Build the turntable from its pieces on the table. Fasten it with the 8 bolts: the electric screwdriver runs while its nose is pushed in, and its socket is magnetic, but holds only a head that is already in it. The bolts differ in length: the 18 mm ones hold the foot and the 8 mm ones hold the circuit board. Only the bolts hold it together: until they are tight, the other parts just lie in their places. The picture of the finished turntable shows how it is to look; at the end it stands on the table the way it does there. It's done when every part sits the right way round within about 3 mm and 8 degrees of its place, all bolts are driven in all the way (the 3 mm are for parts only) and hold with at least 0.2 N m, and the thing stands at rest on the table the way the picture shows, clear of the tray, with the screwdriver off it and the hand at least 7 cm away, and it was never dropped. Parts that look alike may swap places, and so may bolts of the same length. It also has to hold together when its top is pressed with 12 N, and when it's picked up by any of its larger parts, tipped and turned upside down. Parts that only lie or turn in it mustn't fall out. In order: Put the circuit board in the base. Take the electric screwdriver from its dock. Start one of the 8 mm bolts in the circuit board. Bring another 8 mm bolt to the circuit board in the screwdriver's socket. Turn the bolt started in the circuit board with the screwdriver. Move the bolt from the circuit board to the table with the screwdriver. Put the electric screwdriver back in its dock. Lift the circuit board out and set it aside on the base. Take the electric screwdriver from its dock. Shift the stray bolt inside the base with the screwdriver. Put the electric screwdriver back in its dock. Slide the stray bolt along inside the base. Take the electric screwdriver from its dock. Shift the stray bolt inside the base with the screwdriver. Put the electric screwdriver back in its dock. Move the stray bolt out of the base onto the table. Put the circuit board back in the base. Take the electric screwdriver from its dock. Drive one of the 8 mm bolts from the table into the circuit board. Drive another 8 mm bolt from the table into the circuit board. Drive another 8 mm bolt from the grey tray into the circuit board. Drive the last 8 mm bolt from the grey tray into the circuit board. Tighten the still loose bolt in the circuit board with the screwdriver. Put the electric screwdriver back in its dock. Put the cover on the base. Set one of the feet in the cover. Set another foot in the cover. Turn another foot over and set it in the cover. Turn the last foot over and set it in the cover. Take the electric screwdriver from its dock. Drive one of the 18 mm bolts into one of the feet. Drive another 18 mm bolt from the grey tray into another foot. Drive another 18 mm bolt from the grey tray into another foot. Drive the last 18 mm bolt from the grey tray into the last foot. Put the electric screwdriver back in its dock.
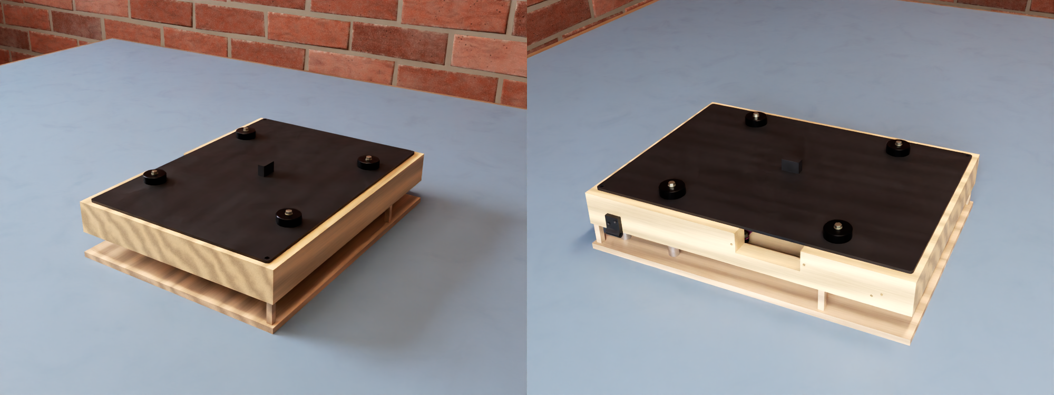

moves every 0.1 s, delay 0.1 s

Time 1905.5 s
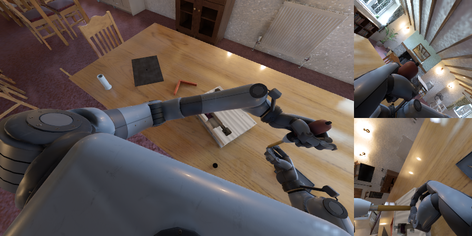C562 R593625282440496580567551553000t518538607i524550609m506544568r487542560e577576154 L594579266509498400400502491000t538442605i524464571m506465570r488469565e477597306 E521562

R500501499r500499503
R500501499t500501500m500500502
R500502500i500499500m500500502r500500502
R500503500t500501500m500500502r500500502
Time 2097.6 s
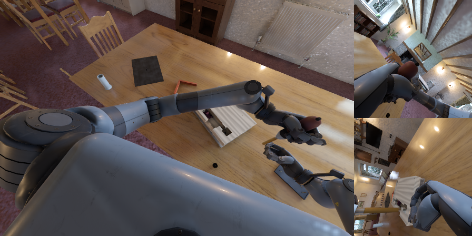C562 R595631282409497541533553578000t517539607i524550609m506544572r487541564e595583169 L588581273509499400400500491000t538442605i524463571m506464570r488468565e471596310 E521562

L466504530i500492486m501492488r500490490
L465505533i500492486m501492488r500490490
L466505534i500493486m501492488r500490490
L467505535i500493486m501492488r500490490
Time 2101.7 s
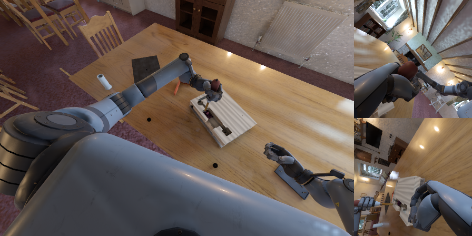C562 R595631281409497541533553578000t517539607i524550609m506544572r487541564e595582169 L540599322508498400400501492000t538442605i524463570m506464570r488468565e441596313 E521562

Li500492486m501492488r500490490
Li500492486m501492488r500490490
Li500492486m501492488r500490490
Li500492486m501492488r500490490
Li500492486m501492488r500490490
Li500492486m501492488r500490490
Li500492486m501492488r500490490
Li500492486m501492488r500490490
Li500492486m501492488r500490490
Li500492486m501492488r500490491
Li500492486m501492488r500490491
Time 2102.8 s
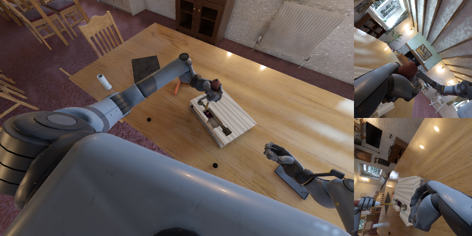C562 R595631281409497541533553578000t517539607i524550609m506544572r487541564e595582169 L540599322508498400400501492000t538442605i524463570m506464570r488468565e441596313 E521562

Li500492486m501492488r500490490
Li500492486m501492488r500490490
Li500492486m501492488r500490490
Li500492486m501492488r500490490
Li500492486m501492488r500490490
Li500492486m501492488r500490490
Li500492486m501492488r500490490
Li500492486m501492488r500490490
Li500492486m501492488r500490490
Li500492486m501492488r500490490
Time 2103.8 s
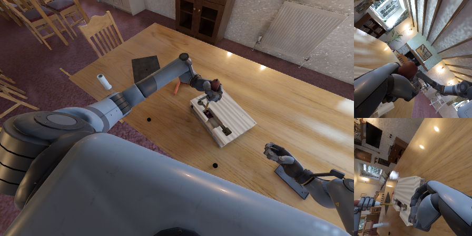C562 R595631281409497541533553578000t517539607i524550609m506544572r487541564e595582169 L540599322508498400400501492000t538442605i524463570m506464570r488468565e441596313 E521562

Li500492486m501492488r500490490
Li500492486m501492488r500490490
Li500492486m501492488r500490490
Li500492486m501492488r500490491
Li500492486m501492488r500490491
Li500492486m501492488r500490490
Li500492486m501492488r500490490
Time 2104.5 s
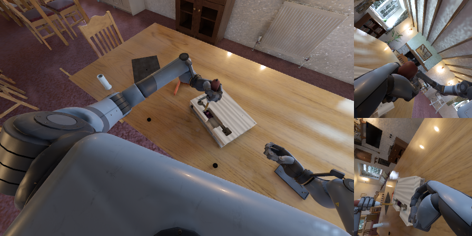C562 R595631281409497541533553578000t517539607i524550609m506544572r487541564e595582169 L540599322508498400400501492000t538442605i524463570m506464570r488468565e441596313 E521562

Li500492486m501492487r500490490
Li500492486m501492488r500490490
Li500492486m501492488r500490490
Li500492486m501492488r500490490
Li500492486m501492488r500490490
Li500492486m501492488r500490491
Li500492486m501492488r500490491
Li500492486m501492488r500490490
Li500492486m501492488r500490490
Li500492486m501492488r500490490
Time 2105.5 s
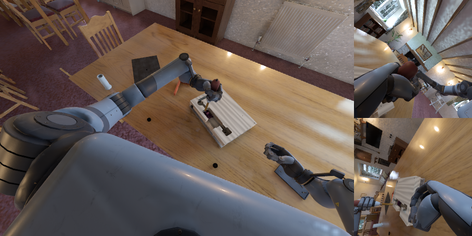C562 R595631281409497541533553578000t517539607i524550609m506544572r487541564e595582169 L540599322508498400400501492000t538442605i524463570m506464570r488468565e441596313 E521562

Li500492486m501492488r500490490
Li500492486m501492488r500490490
Li500492486m501492488r500490490
Li500492486m501492488r500490491
Li500492486m501492488r500490491
Li500492486m501492488r500490491
Li500492486m501492488r500490490
Li500492486m501492488r500490490
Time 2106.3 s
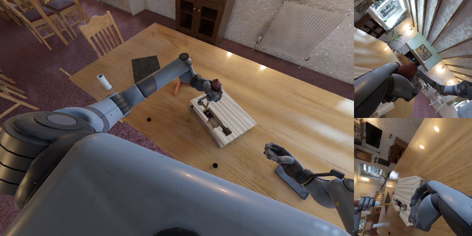C562 R595631281409497541533553578000t517539607i524550609m506544572r487541564e595582169 L540599322508498400400501492000t538442605i524463570m506464570r488468565e441596313 E521562

Li500492486m501492488r500490490
Li500492486m501492488r500490490
Li500492486m501492488r500490490
Li500492486m501492488r500490490
Li500492486m501492488r500490490
Li500492486m501492488r500490491
Li500492486m501492488r500490491
Li500492486m501492488r500490490
Li500492486m501492488r500490490
Li500492486m501492488r500490490
Li500492486m501492488r500490490
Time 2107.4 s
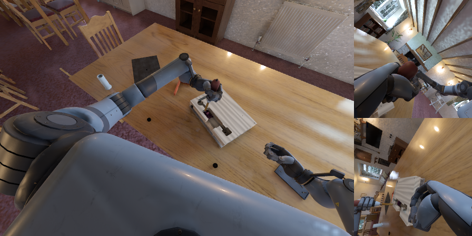C562 R595631281409497541533553578000t517539607i524550609m506544572r487541564e595582169 L540599322508498400400501492000t538442605i524463570m506464570r488468565e441596313 E521562

Li500492486m501492488r500490490
Li500492486m501492488r500490490
Li500492486m501492488r500490491
Li500492486m501492488r500490491
Li500492486m501492488r500490491
Li500492486m501492488r500490490
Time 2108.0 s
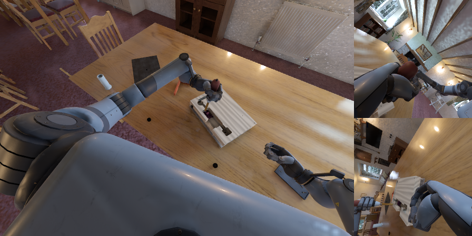C562 R595631281409497541533553578000t517539607i524550609m506544572r487541564e595582169 L540599322508498400400501492000t538442605i524463570m506464570r488468565e441596313 E521562

Li500492486m501492488r500490490
Li500492486m501492488r500490490
Li500492486m501492488r500490490
Li500492486m501492488r500490490
Li500492486m501492488r500490490
Li500492486m501492488r500490490
Li500492486m501492488r500490491
Li500492486m501492488r500490491
Li500492486m501492488r500490491
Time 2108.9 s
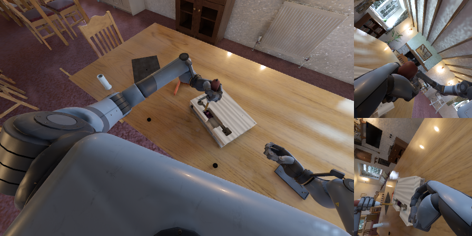C562 R595631281409497541533553578000t517539607i524550609m506544572r487541564e595582169 L540599322508498400400501492000t538442605i524463570m506464570r488468565e441596313 E521562

Li500492486m501492488r500490490
Li500492486m501492488r500490490
Li500492486m501492488r500490490
Li500492486m501492488r500490490
Li500492486m501492488r500490490
L499501500i500492486m501492488r500490490
L499503500i500492486m501492488r500490490
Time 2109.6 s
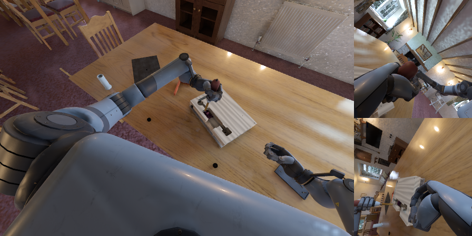C562 R595631281409497541533553578000t517539607i524550609m506544572r487541564e595582169 L540599322508498400400501492000t538442605i524463570m506464570r488468565e441597313 E521562

L500507500i500492486m501492488r500490491
L500511500i500492486m501492488r500490491
L499512500502500500500i500492486m501492488r500490491
L498510500i500492486m501492488r500490490
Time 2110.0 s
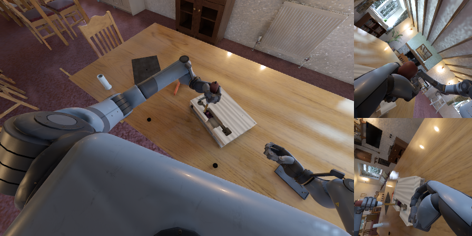C562 R595631281409497541533553578000t517539607i524550609m506544572r487541564e595582169 L539604322508499400400500491000t538442605i524463570m506464570r488468565e442597312 E521562

L498506501i500492486m501492488r500490490
L498503501i500492486m501492488r500490490
L498501500i500492486m501492488r500490490
Li500492486m501492488r500490490
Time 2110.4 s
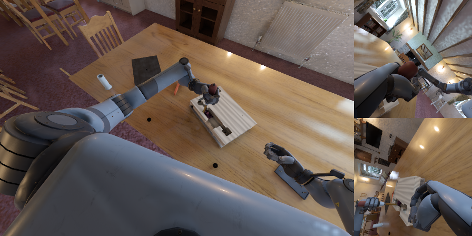C562 R595631281409497541533553578000t517539607i524550609m506544572r487541564e595582169 L539606322509499400400501491000t538442605i524463570m506464570r488468565e442598311 E521562

Li500492486m501492488r500490490
Li500492486m501492488r500490490
Li500492486m501492489r500490491
Li500492486m501492489r500490491
Li500492486m501492489r500490490
Li500492486m501492488r500490490
Li500492486m501492488r500490490
Li500492486m501492488r500490490
Li500492486m501492488r500490490
Li500492486m501492488r500490490
Li500492486m501492488r500490490
Li500492486m501492488r500490490
Li500492486m501492488r500490490
Li500492486m501492488r500490490
Li500492486m501492488r500490490
Li500492486m501492488r500490490
Li500492486m501492488r500490490
Li500492486m501492488r500490490
Li500492486m501492488r500490490
Li500492486m501492488r500490490
Li500492486m501492488r500490490
Li500492486m501492488r500490490
Li500492486m501492488r500490490
Li500492486m501492488r500490491
Li500492486m501492488r500490491
Li500492486m501492488r500490490
Li500492486m501492488r500490490
Li500492486m501492488r500490490
Li500492486m501492488r500490490
Li500492486m501492488r500490490
Li500492486m501492488r500490490
Li500492486m501492488r500490490
Li500492486m501492488r500490490
Li500492486m501492488r500490490
Li500492486m501492488r500490490
Li500492486m501492488r500490490
Li500492486m501492488r500490490
Li500492486m501492488r500490490
Li500492486m501492488r500490490
Li500492486m501492488r500490490
Li500492486m501492488r500490490
Li500492486m501492488r500490490
Li500492486m501492488r500490490
Li500492486m501492488r500490490
Li500492486m501492488r500490491
Li500492486m501492488r500490491
Li500492486m501492488r500490490
Li500492486m501492488r500490490
Li500492486m501492488r500490490
Li500492486m501492488r500490490
Li500492486m501492488r500490490
Li500492486m501492488r500490490
Li500492486m501492488r500490490
Li500492486m501492488r500490490
Li500492486m501492488r500490490
Li500492486m501492488r500490490
Li500492486m501492488r500490490
Li500492486m501492488r500490490
Li500492486m501492488r500490490
Li500492486m501492488r500490490
Li500492486m501492488r500490490
Li500492486m501492488r500490490
Li500492486m501492488r500490490
Li500492487m501492488r500490491
Li500492487m501492488r500490491
Li500492486m501492488r500490490
Li500492486m501492488r500490490
L500500500i500492486m501492487r500490490
Li500492486m501492487r500490490
L500500500i500492486m501492488r500490490
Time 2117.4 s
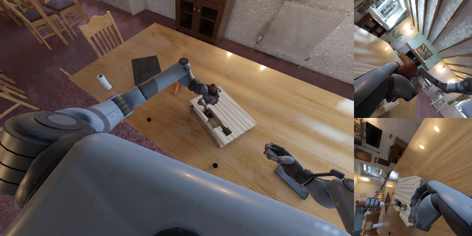C562 R595631281409497541533553578000t517539607i524550609m506544572r487541564e595582169 L539606322509499400400501491000t538442605i524463570m506464570r488468565e443598311 E521562

L499501500i500492486m501492488r500490490
Li500492486m501492488r500490490e499497503
Li500492486m501492488r500490490
Li500492486m501492488r500490490
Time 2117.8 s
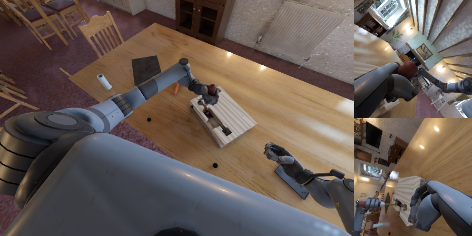C562 R595631281409497541533553578000t517539607i524550609m506544572r487541564e595582169 L538607323508499400400501492000t538442605i524463570m506464570r488468565e442597312 E521562

L500500499i500492486m501492488r500490490
Li500492486m501492488r500490490
Li500492486m501492488r500490491
Li500492486m501492488r500490491
Li500492486m501492488r500490491
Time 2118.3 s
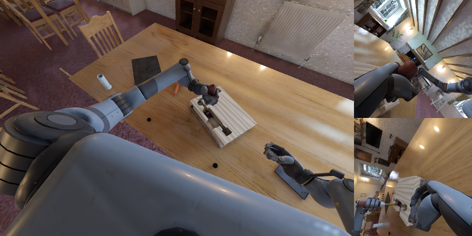C562 R595631281409497541533553578000t517539607i524550609m506544572r487541564e595582169 L538607322508499400400501492000t538442605i524463570m506464570r488468565e442597312 E521562

Li500492486m501492488r500490490
Li500493486m501492488r500490490
Li500493486m501492488r500490490
Li500492486m501492488r500490490
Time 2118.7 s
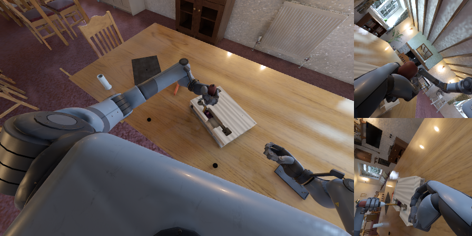C562 R595631281409497541533553578000t517539607i524550609m506544572r487541564e595582169 L538607322508499400400501492000t538442605i524463570m506464570r488468565e442597312 E521562

Li500492486m501492488r500490490
Li500492486m501492488r500490490
Li500492486m501492488r500490490
Li500492486m501492488r500490490
Li500493486m501492488r500490491
Li500493486m501492488r500490491
Li500492486m501492488r500490491
Li500492486m501492488r500490490
Li500493486m501492488r500490490
Li500493486m501492488r500490490
Li500493486m501492488r500490490
Li500492486m501492488r500490490
Li500492486m501492488r500490490
Li500492486m501492488r500490490
Li500493486m501492488r500490491
Li500493486m501492488r500490491
Li500493486m501492488r500490491
Li500492486m501492488r500490490
Li500492486m501492488r500490490
Li500493486m501492488r500490490
Li500493486m501492488r500490490
Li500493486m501492488r500490490
Li500492486m501492488r500490490
Li500492486m501492488r500490491
Li500493486m501492488r500490491
Li500493486m501492488r500490490
Li500493486m501492488r500490490
Li500493486m501492488r500490490
Li500492486m501492489r500490490
Li500492486m501492489r500490490
Li500493486m501492489r500490490
Li500493486m501492488r500490490
Li500493486m501492488r500490490
Li500493486m501492488r500490491
Li500493486m501492488r500490491
Li500493486m501492488r500490490
Li500493486m501492488r500490490
Li500493486m501492488r500490490
Li500493486m501492488r500490490
Li500493486m501492488r500490490
Li500493486m501492488r500490490
Li500493486m501492488r500490490
Li500493486m501492488r500490490
Li500493486m501492488r500490490
Li500493486m501492488r500490490
Li500493486m501492488r500490490
Li500493486m501492488r500490490
Li500493486m501492488r500490491
Li500493486m501492488r500490491
Li500493486m501492488r500490490
Li500493486m501492488r500490490
Li500493486m501492488r500490490
Li500493486m501492488r500490490
Li500493486m501492488r500490490
Li500493486m501492488r500490490
Li500493486m501492488r500490490
Li500493486m501492488r500490490
Li500493486m501492488r500490490
Li500493486m501492488r500490490
Li500493486m501492488r500490490
Li500493486m501492488r500490490
Li500493486m501492488r500490490
Li500493486m501492488r500490491
Li500493486m501492488r500490491
Li500493486m501492488r500490490
Li500493486m501492488r500490490
Li500493486m501492488r500490490
Li500493486m501492488r500490490
Li500493486m501492488r500490490
Li500493486m501492488r500490490
Li500493486m501492488r500490490
Li500493486m501492488r500490490
Li500493486m501492488r500490490
Li500493486m501492488r500490490
Li500493486m501492488r500490490
Li500493486m501492488r500490490
Li500493486m501492488r500490491
Li500493486m501492488r500490491
Li500493486m501492488r500490490
Li500493486m501492488r500490490
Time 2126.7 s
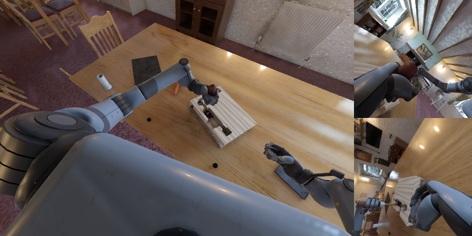C562 R595631281409497541533553578000t517539607i524550609m506544572r487541564e595582169 L538607322508499400400501492000t538442605i524463570m506464570r488468565e442597312 E521562

Li500493486m501492488r500490490
Li500493486m501492488r500490490
L500500500i500493486m501492488r500490490
Li500493486m501492488r500490490
Li500493486m501492488r500490490
L501499500i500493486m501492488r500490490
Li500493486m501492488r500490490
L501500500i500493486m501492488r500490491
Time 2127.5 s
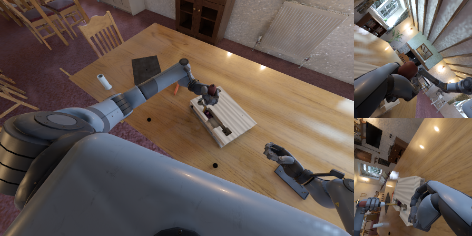C562 R595631281409497541533553578000t517539607i524550609m506544572r487541564e595582169 L539607322508499400400500492000t538442605i524463570m506464570r488468565e443597312 E521562

Li500493486m501492488r500490491
L501500500i500493486m501492488r500490490
Li500493486m501492488r500490490
Li500493486m501492488r500490490
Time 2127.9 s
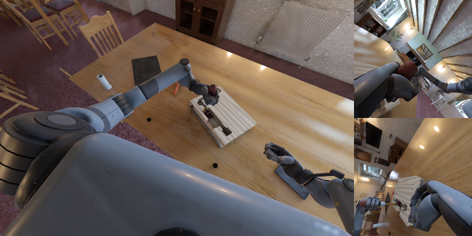C562 R595631281409497541533553578000t517539607i524550609m506544572r487541564e595582169 L539607323508500400400501492000t538442605i524463570m506464570r488468565e443597312 E521562

L499500500i500493486m501492488r500490490
Li500493486m501492488r500490490
L499500500i500493486m501492488r500490490
Li500493486m501492488r500490491
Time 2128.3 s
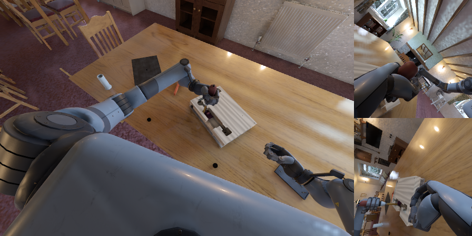C562 R595631281409497541533553578000t517539607i524550609m506544572r487541564e595582169 L539607323508499400400501492000t538442605i524463570m506464570r488468565e443597312 E521562

Li500493486m501492488r500490491
Li500493486m501492488r500490490
Li500493486m501492488r500490490
Li500493486m501492488r500490490
Li500493486m501492488r500490490
Li500493486m501492488r500490490
Li500493486m501492488r500490490
Li500493486m501492488r500490490
Li500493486m501492488r500490490
Li500493486m501492488r500490490
Li500493486m501492488r500490490
Li500493486m501492488r500490490
Li500493486m501492488r500490490
Li500493486m501492488r500490491
Li500493486m501492488r500490491
Li500493486m501492488r500490490
Li500493486m501492488r500490490
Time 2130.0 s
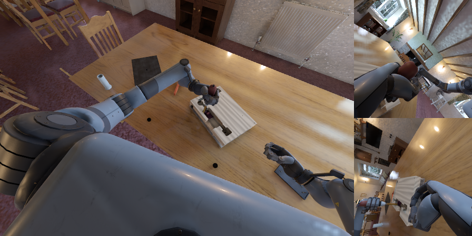C562 R595631281409497541533553578000t517539607i524550609m506544572r487541564e595582169 L539608323508499400400501492000t538442605i524463570m506464570r488468565e443597312 E521562

Li500493486m501492488r500490490
Li500493486m501492488r500490490
Li500493486m501492488r500490490
Li500493486m501492488r500490490
Li500493486m501492488r500490490
Li500493486m501492488r500490490
Li500493486m501492488r500490490
Li500493486m501492487r500490490
Li500493486m501492487r500490490
Li500493486m501492488r500490491
Li500493486m501492488r500490491
Li500493486m501492488r500490491
Li500493486m501492488r500490490
Li500493486m501492488r500490490
Li500493486m501492488r500490490
Li500493486m501492488r500490491
Li500493486m501492488r500490491
Li500493486m501492488r500490491
Li500493486m501492488r500490490
Li500493486m501492488r500490490
Li500493486m501492488r500490490
Li500493486m501492488r500490490
Li500493486m501492488r500490490
Li500493486m501492488r500490491
Li500492486m501492488r500490491
Li500492486m501492488r500490491
Li500493486m501492488r500490490
Li500493486m501492488r500490490
Li500493486m501492488r500490490
Li500493486m501492488r500490490
Li500492486m501492488r500490491
Li500492486m501492488r500490491
Li500493486m501492488r500490491
Li500493486m501492488r500490490
Li500493486m501492488r500490490
Li500493486m501492488r500490490
Li500492486m501492488r500490490
Li500492486m501492488r500490491
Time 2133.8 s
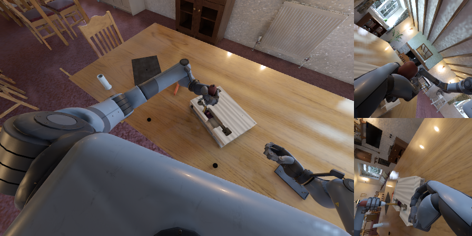C562 R595631281409497541533553578000t517539607i524550609m506544572r487541564e595582169 L539608323508499400400501492000t538442605i524463570m506464570r488468565e443597312 E521562

Li500493486m501492488r500490491
Li500493486m501492488r500490491
Li500493486m501492488r500490490
Li500493486m501492489r500490490
Li500492486m501492489r500490490
Li500492486m501492489r500490490
Li500493486m501492488r500490490
Li500493486m501492488r500490490
Li500493486m501492488r500490490
Li500493486m501492488r500490490
Li500492486m501492488r500490491
Li500492486m501492488r500490491
Li500493486m501492488r500490490
Li500493486m501492488r500490490
Li500493486m501492488r500490490
Li500493486m501492488r500490490
Li500493486m501492488r500490490
Li500492486m501492488r500490490
Li500492486m501492488r500490490
Li500493486m501492488r500490490
Li500493486m501492488r500490490
Li500493486m501492488r500490491
Li500492486m501492488r500490491
Li500492486m501492488r500490490
Li500493486m501492488r500490490
Li500493486m501492488r500490490
Li500493486m501492488r500490490
Li500492486m501492488r500490490
Li500492486m501492488r500490490
Li500493486m501492488r500490490
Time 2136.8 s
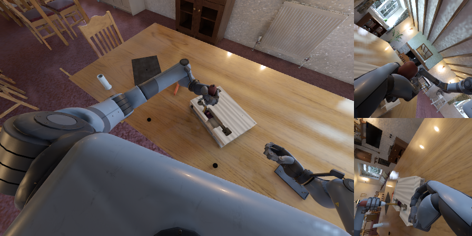C562 R595631281409497541533553578000t517539607i524550609m506544572r487541564e595582169 L539608323508499400400501492000t538442605i524463570m506464570r488468565e443597312 E521562

Li500493486m501492488r500490490
Li500493486m501492488r500490490
L500500499i500492486m501492488r500490491
L500502498i500492486m501492488r500490491
L500503498500501501500i500493486m501492488r500490491
L500504498i500493486m501492488r500490490
Li500493486m501492488r500490490
L499503499i500493486m501492488r500490490
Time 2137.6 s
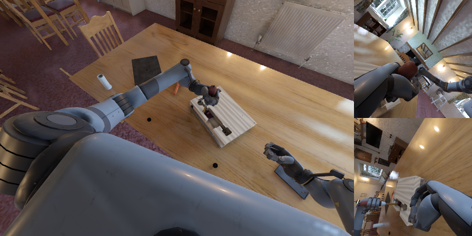C562 R595631282409497541533553578000t517539607i524550609m506544572r487541564e595583169 L539608322508501400400500492000t538442605i524463570m506464570r488468565e443597312 E521562

L499503499i500493486m501492488r500490491
L500502499i500492486m501492488r500490491
Li500492486m501492488r500490491
L500503500i500493486m501492488r500490491
Li500493486m501492488r500490491
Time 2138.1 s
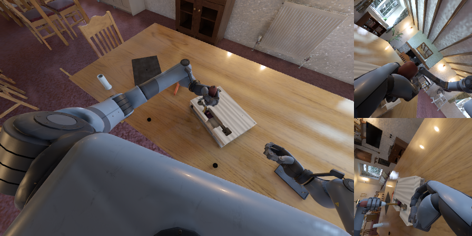C562 R595631282409497541533553578000t517539607i524550609m506544572r487541564e595583169 L539608322508501400400500492000t538442605i524463570m506464570r488468565e443597312 E521562

L499503499i500493486m501492488r500490491
Li500493486m501492488r500490491
L499503499i500493486m501492488r500490491
Li500493486m501492488r500490491
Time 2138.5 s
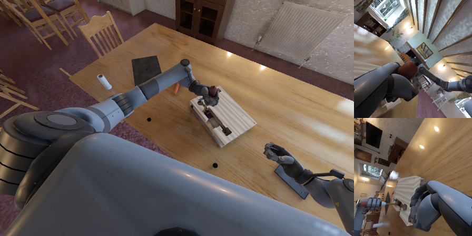C562 R595631282409497541533553578000t517539607i524550609m506544572r487541564e595583169 L539608322508501400400500492000t538442605i524463570m506464570r488468565e443597312 E521562

L500503500i500493486m501492488r500490491
L500504500i500493486m501492488r500490491
Li500493486m501492488r500490490
Li500493486m501492488r500490490
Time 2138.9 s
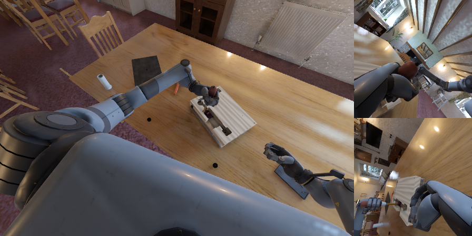C562 R595631282409497541533553578000t517539607i524550609m506544572r487541564e595583169 L539609322508501400400500492000t538442605i524463570m506464570r488468565e443597312 E521562

Li500493486m501492488r500490491
Li500493486m501492488r500490491
Li500493486m501492488r500490491
Li500493486m501492488r500490491
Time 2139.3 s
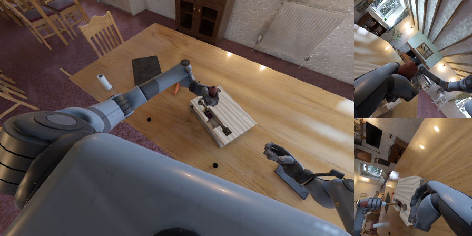C562 R595631282409497541533553578000t517539607i524550609m506544572r487541564e595582169 L539609322508501400400500492000t538442605i524463570m506464570r488468565e443597312 E521562

Li500493486m501492488r500490491
L499504499i500493486m501492488r500490491
Li500493486m501492488r500490490
Li500493486m501492488r500490490
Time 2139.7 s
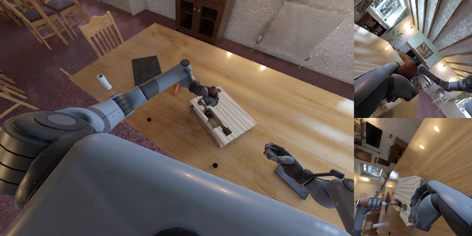C562 R595631282409497541533553578000t517539607i524550609m506544572r487541564e595582169 L539609322508501400400500492000t538442605i524463570m506464570r488468565e443597312 E521562

Li500493486m501492488r500490491
Li500492486m501492488r500490491
Li500492486m501492488r500490491
Li500493486m501492488r500490491
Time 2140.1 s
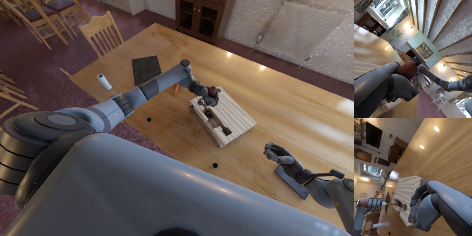C562 R595631282409497541533553578000t517539607i524550609m506544572r487541564e595582169 L539609322508501400400500492000t538442605i524463570m506464570r488468565e443597312 E521562

Li500493486m501492488r500490491
L500504500i500493486m501492488r500490490
Li500493486m501492488r500490490
L500503499i500493486m501492488r500490490
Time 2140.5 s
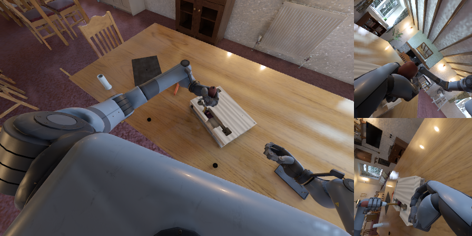C562 R595631282409497541533553578000t517539607i524550609m506544572r487541564e595583169 L539609322508501400400500492000t538442605i524463570m506464570r488468565e444598312 E521562

Li500493486m501492488r500490491
L499503499498500500500i500493486m501492488r500490490
Li500493486m501492488r500490490
Li500493486m501492488r500490490
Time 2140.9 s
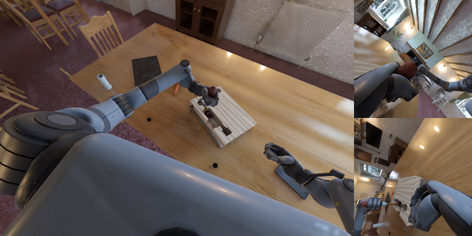C562 R595631282409497541533553578000t517539607i524550609m506544572r487541564e595582169 L539609322508502400400501492000t538442605i524463570m506464570r488468565e443598312 E521562

Li500493486m501492488r500490491
Li500493486m501492488r500490491
Li500493486m501492488r500490491
Li500493486m501492488r500490491
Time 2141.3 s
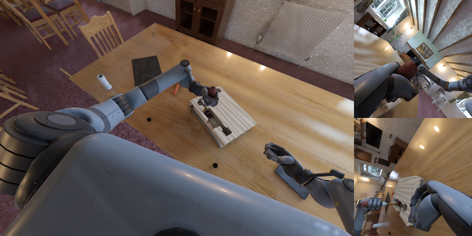C562 R595631282409497541533553578000t517539607i524550609m506544572r487541564e595582169 L539609322508502400400501492000t538442605i524463570m506464570r488468565e443598312 E521562

Li500493486m501492488r500490491
Li500493486m501492488r500490490
Li500493486m501492488r500490490
Li500493486m501492488r500490490
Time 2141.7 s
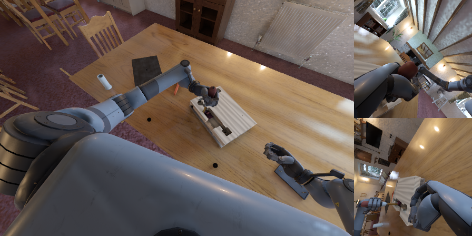C562 R595631282409497541533553578000t517539607i524550609m506544572r487541564e595582169 L539609322508502400400500492000t538442605i524463570m506464570r488468565e443598312 E521562

Li500493486m501492488r500490491
Li500493486m501492488r500490491e532538458
Li500493486m501492488r500490491
Li500493486m501492487r500490491
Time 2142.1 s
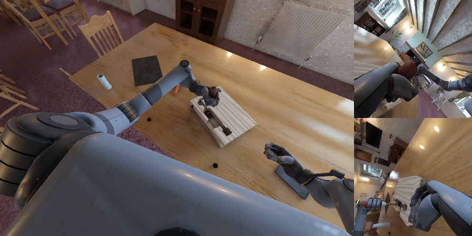C562 R595631282409497541533553578000t517539607i524550609m506544572r487541564e595582169 L539609322509501400400500491000t538442605i524463571m506464570r488468565e451606302 E521562

L500503499i500493486m501493487r500490490
Li500493486m501493487r500490490
Li500493486m501492488r500490490
Li500493486m501492488r500490490
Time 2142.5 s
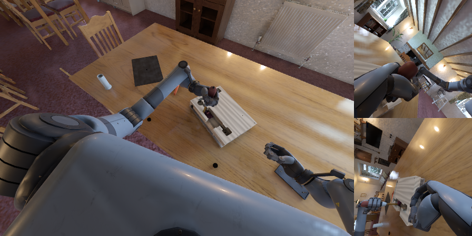C562 R595631282409497541533553578000t517539607i524550609m506544572r487541564e595582169 L539609322508501400400501492000t538442605i524463570m506464570r488468565e451607302 E521562

Li500493486m501492488r500490491
Li500493486m501492488r500490491
Li500493486m501492488r500490491
Li500493486m501492488r500490491
